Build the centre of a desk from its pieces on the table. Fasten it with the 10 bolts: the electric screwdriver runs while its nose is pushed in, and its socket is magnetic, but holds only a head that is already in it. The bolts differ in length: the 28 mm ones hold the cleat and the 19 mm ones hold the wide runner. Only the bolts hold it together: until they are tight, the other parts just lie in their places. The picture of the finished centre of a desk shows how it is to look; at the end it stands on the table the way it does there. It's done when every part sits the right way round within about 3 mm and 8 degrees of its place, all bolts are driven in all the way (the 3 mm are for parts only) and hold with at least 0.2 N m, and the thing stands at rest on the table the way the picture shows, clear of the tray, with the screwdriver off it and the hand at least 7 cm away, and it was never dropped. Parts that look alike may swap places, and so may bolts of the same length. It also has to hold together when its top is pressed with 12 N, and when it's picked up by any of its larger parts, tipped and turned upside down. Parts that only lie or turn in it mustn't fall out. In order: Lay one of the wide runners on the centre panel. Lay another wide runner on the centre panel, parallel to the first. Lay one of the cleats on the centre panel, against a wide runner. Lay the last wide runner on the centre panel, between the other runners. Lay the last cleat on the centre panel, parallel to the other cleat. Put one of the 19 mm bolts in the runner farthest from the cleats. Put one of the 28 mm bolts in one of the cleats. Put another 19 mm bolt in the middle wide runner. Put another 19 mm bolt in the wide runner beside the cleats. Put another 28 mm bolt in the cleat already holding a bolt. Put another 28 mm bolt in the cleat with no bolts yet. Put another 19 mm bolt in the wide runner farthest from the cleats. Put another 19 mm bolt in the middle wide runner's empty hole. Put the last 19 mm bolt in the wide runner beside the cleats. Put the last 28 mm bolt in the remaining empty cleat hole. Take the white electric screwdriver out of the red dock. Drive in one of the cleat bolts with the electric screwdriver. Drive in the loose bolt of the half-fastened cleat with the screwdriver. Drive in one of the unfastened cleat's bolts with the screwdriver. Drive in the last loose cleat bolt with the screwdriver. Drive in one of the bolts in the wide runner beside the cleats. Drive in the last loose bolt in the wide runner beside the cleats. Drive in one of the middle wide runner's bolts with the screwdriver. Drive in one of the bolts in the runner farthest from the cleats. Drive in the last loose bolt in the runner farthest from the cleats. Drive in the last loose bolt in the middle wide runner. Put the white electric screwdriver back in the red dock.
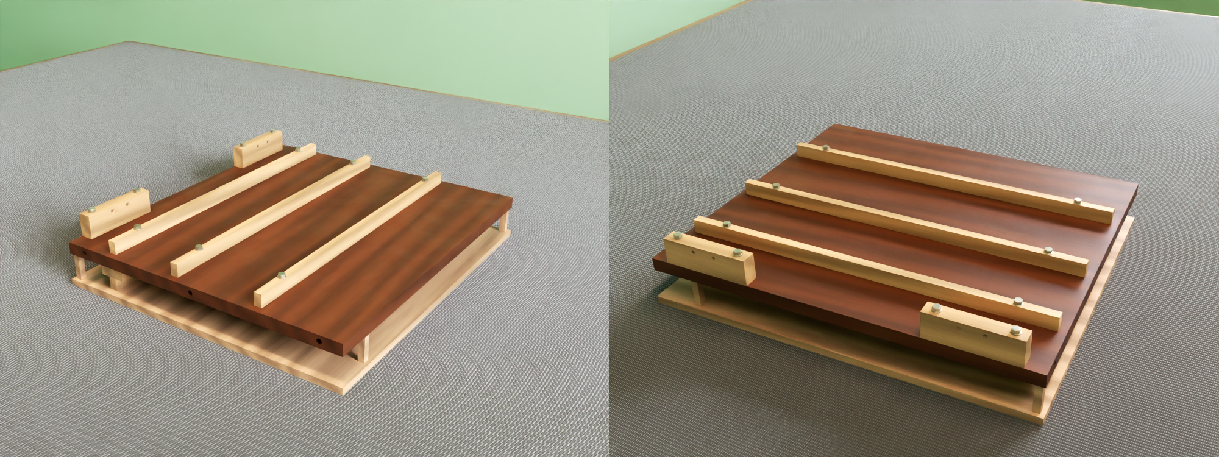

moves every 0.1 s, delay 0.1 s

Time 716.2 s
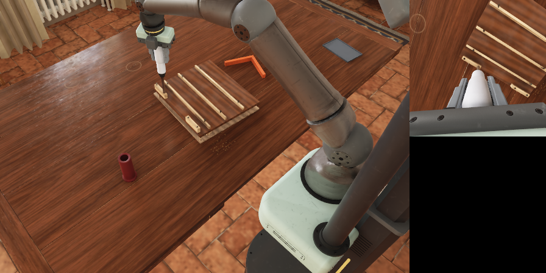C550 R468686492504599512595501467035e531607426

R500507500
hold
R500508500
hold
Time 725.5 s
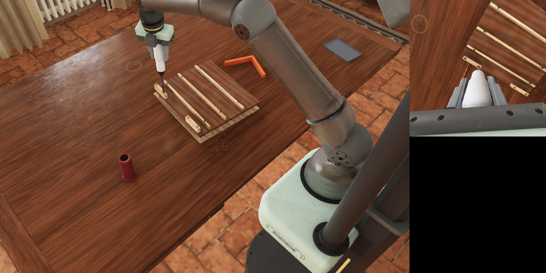C550 R467683492503599513595501468035e531607426

R492490512
R489491517
R487493519
R488496517
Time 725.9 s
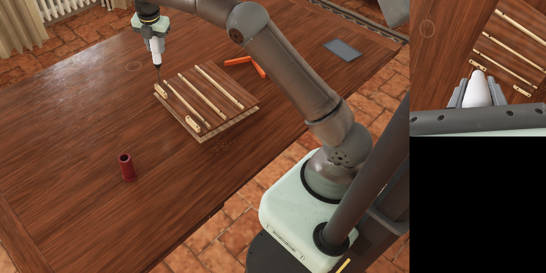C550 R463679498504599512595501468035e529612430

R492498512500500500500
R496498507
R498499505
hold
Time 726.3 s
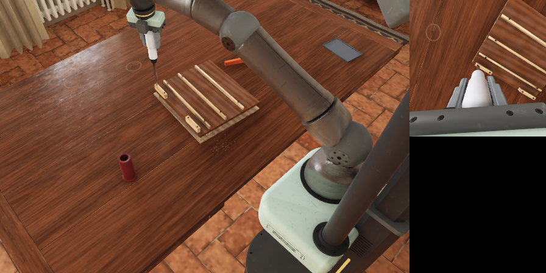C550 R460679503504599512595501468035e525621436

hold
hold
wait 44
R500503499
R499507499
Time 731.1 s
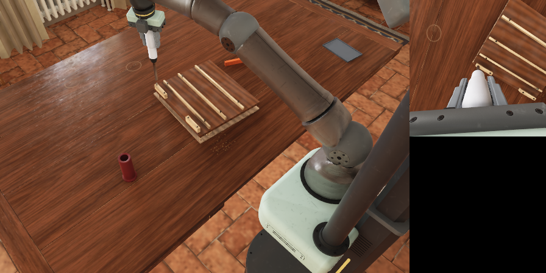C550 R460679504504599512595501468035e525622436

R499507499
R500505500
R501502500
R501501499
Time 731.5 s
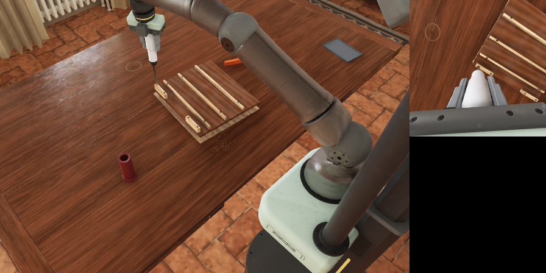C550 R460682504504599512595501468035e525622436

hold
hold
R499499500
hold
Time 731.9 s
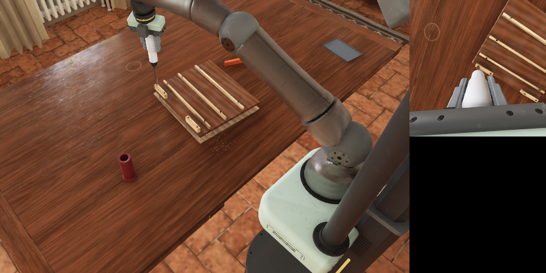C550 R460682503504599512595501468035e525622436

R500499500
hold
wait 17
R500502500
R500505500
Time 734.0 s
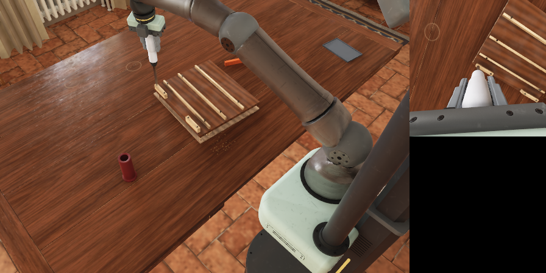C550 R460682503504599512595501468035e525622436

R500506500
R500506499
R500507500
R500506500
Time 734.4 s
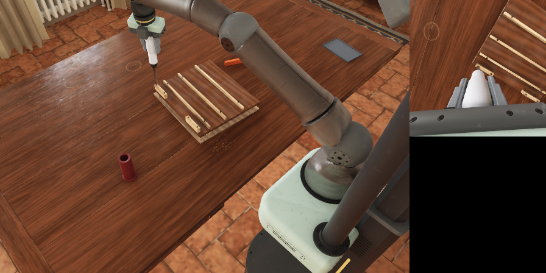C550 R460684503503599512595501468035e525622436

R500506501
R500506500
R500507500
R500507500
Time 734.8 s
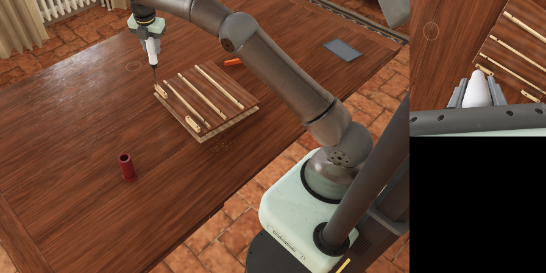C550 R460684503503599512595501468035e525622436

hold
R499507500
hold
hold
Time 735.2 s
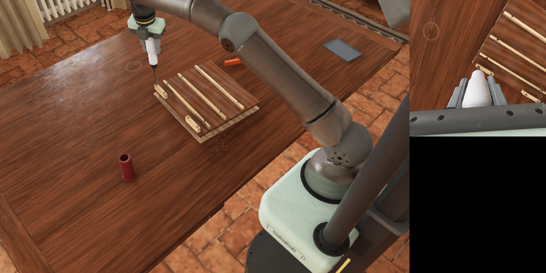C550 R460684503504599513595501468035e525622436

R500507500
hold
R500508500
hold
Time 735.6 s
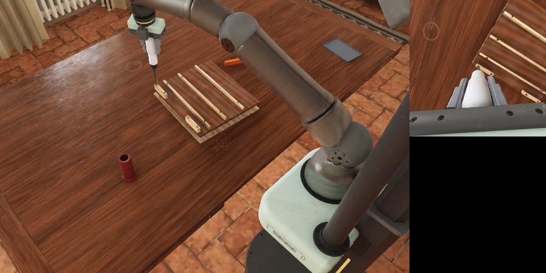C550 R460685503503599513595501468035e525622436

hold
R499507500
hold
hold
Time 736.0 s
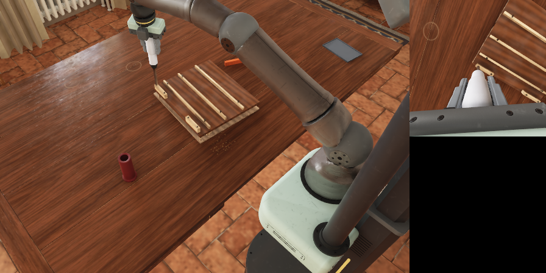C550 R460685503504599513595501468035e525622435

R500507500
hold
R500508500
hold
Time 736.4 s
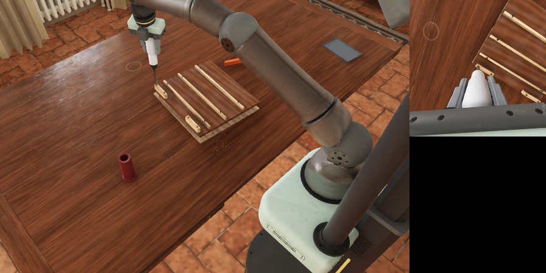C550 R460685503503599513595501468035e525622435

hold
hold
hold
R499507500
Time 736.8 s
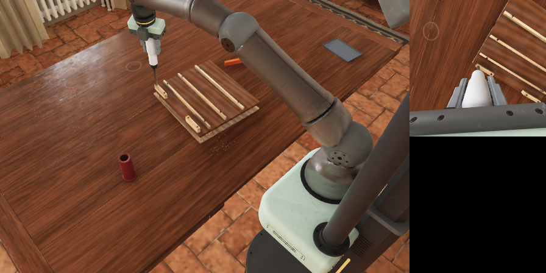C550 R460685503503599513595501468035e525622435

hold
hold
hold
hold
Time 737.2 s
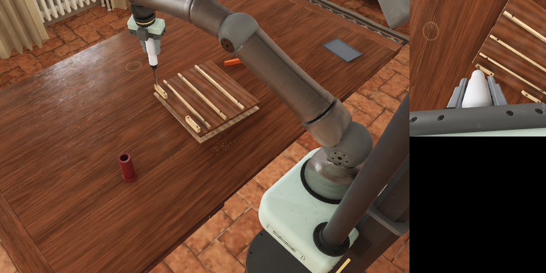C550 R460685503504599513595501468035e525622435

hold
hold
hold
R500507500
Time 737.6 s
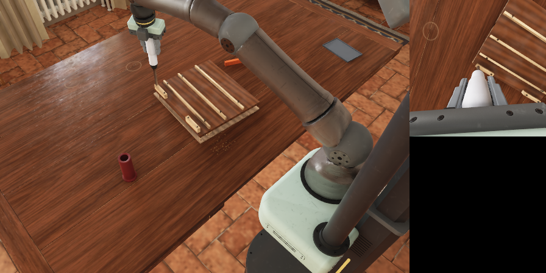C550 R460685503504599513595501468035e525622435

R500508500
hold
hold
hold
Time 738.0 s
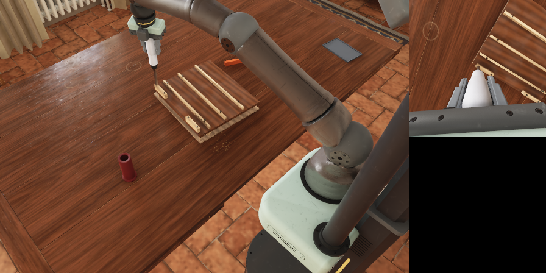C550 R460685503503599513595501468035e525622435

hold
hold
R499508500
hold
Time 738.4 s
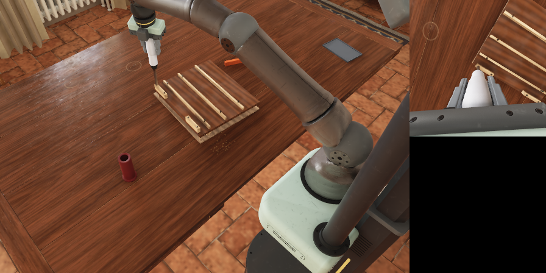C550 R460685503503599513595501468035e525622435

hold
hold
hold
hold
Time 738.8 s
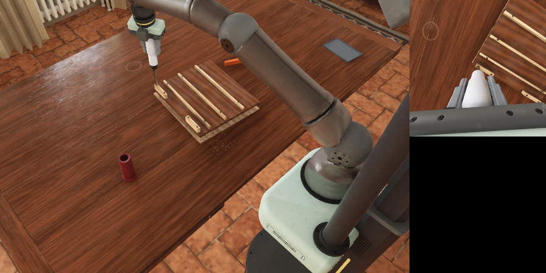C550 R460686503504599513595501468035e525622435

hold
hold
R500508500
hold
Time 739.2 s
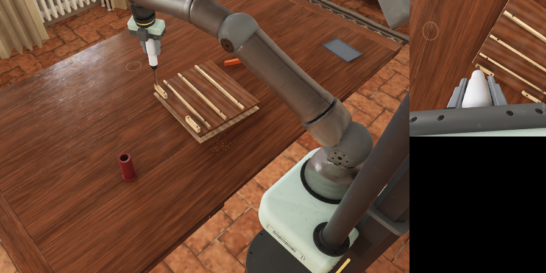C550 R460686503504599513595501468035e525622435

hold
hold
hold
hold
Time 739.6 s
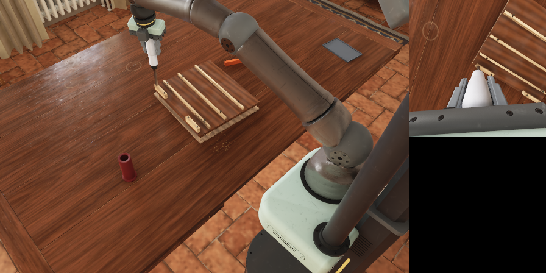C550 R460686503503599513595501468035e525622435

hold
hold
hold
hold
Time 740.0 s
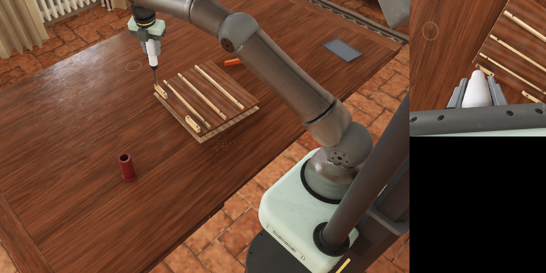C550 R460686503503599513595501468035e525622435

R499508500
hold
hold
hold
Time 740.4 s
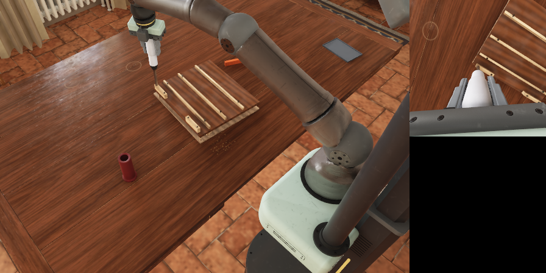C550 R460686503504599513595501468035e524622436

hold
hold
R500508500
hold
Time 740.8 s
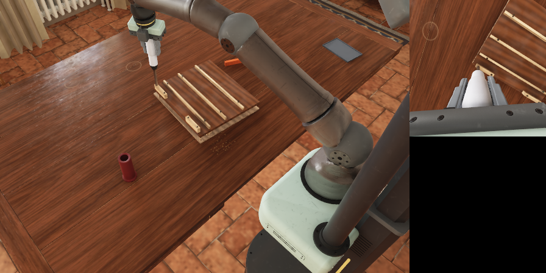C550 R460686503504599513595501468035e525622435

hold
hold
R499509500
hold
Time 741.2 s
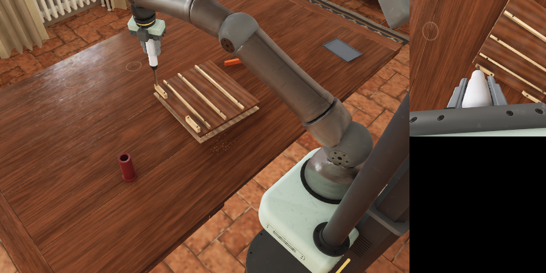C550 R460686503503599513595501468035e525622435

hold
R500509500
hold
hold
hold
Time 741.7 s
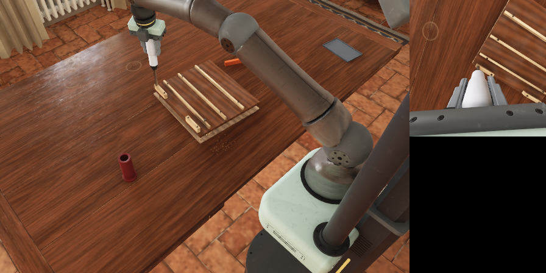C550 R460686503503599513595501468035e525622435

hold
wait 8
R499508500
R499505500
R499502500
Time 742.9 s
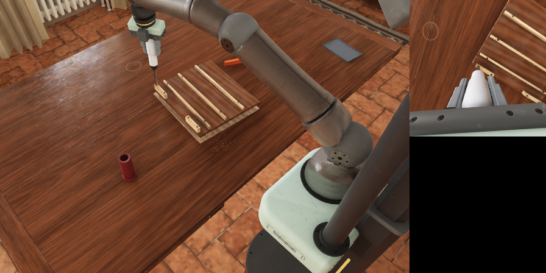C550 R460686503504599513595501468035e525622436

R499498500
R499498500
R500498500
hold
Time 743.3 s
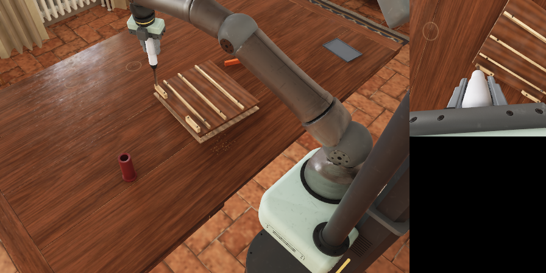C550 R460685503504599512595500468035e524623436

hold
hold
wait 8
R500500499
R500501499
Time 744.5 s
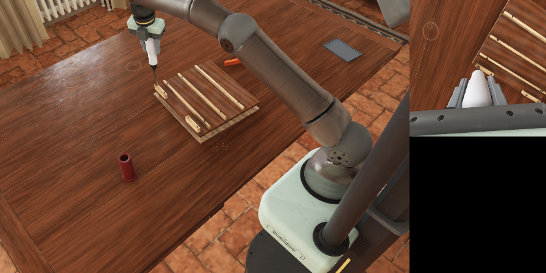C550 R460685503504599512595500468035e525623436

R500503499
hold
R500503500
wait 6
R500503500
R502503502498500501500
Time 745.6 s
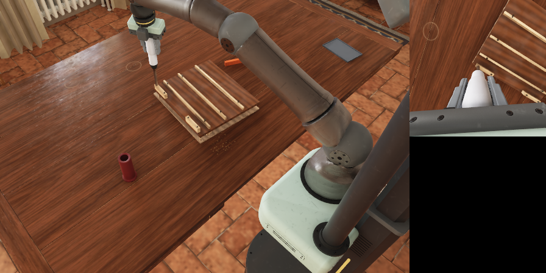C550 R460685503504599513595501468035e525622435

R503504504497500502500
R500503503497500500500
R497503501499500497500
R496504497502500497500
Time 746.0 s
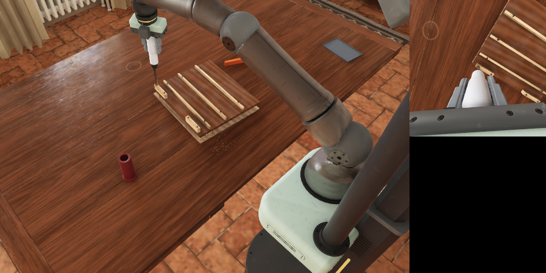C550 R460685504502600510595501468035e525624438

R499504495503500499500
R502503496502500502500
R505503499500500504500
R503503502498501503500
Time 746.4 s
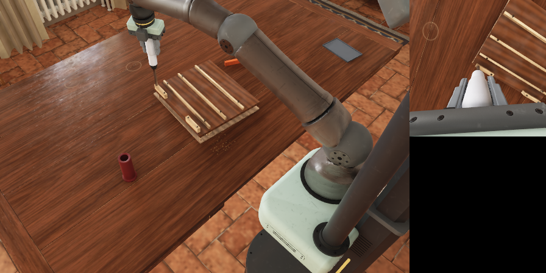C550 R460685503503599513595502468035e526620435

R501503504496501500500
R498504502498500499500
R498503498500500499500
R498503498501500499500
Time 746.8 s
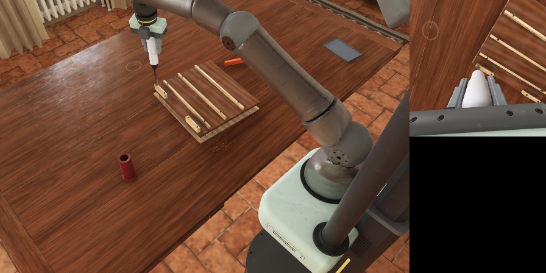C550 R460685504502599510595502468035e526622437

hold
hold
hold
hold
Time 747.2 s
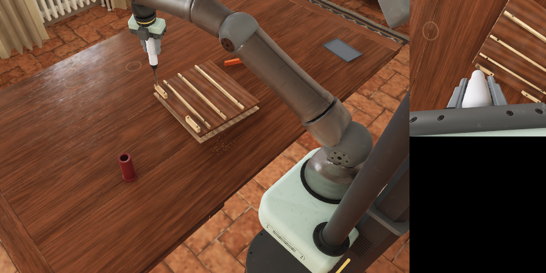C550 R460685503503599512595501468035e525622436

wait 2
R499503499
R499501499
R499500500
R499499500
R500498500
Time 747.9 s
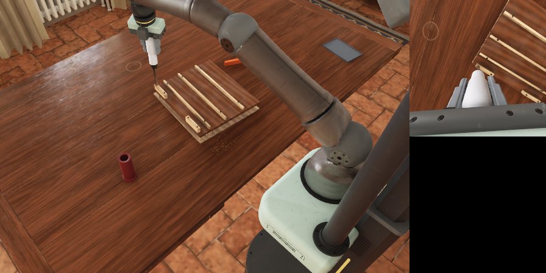C550 R460685503503599512595500468035e525623436

hold
hold
hold
R499497499
hold
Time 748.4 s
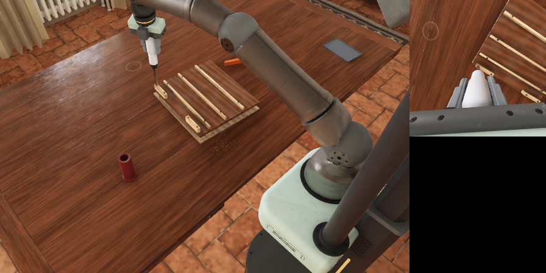C550 R460685503503599512595501468035e525623436

hold
hold
hold
hold
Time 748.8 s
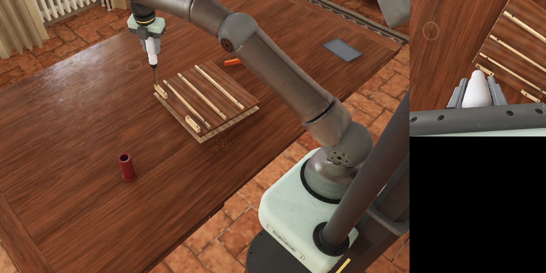C550 R460684503503599512595501468035e525623436

hold
hold
R501499501
R501498501
hold
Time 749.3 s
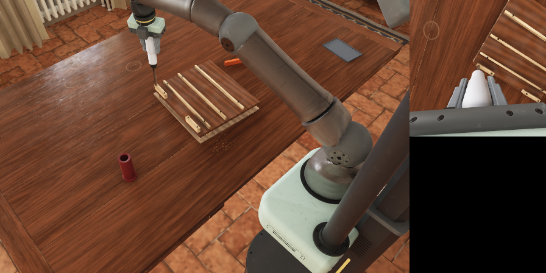C550 R460684503503599511595501468035e525623436

hold
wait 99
R500498499
R500496500
R503493501
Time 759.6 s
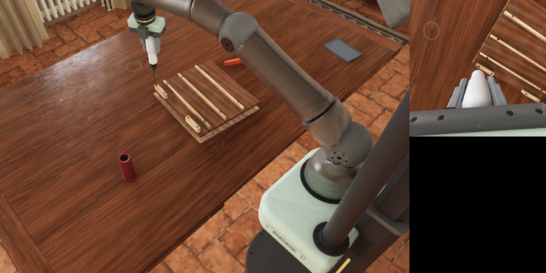C550 R460684503503599511595501468035e525623436

R509492504
R514491506
R517492507
R516494507500500499500
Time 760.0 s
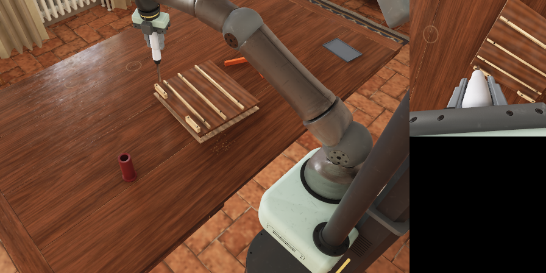C550 R464681505503599511595501468035e527620436

R514496506
R510498505
R506498503
R502499501
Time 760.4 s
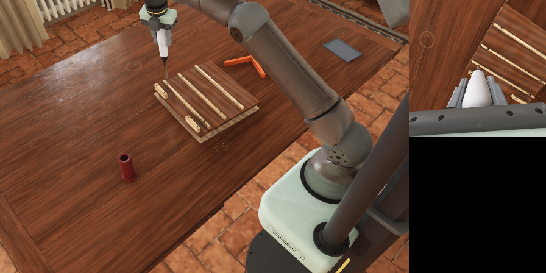C550 R470680508504599511595500467035e530616437

R501499500
hold
hold
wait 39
R499503499
